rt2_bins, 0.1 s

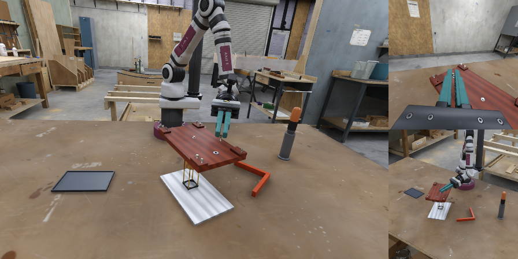R 461 97 212, 91 -32 -24, -34 -94 -1, 6. Camera 910 -54 407, -91 16 -38, 15 99 7

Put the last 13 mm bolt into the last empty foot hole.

0 128 128 128 128 128 128 255
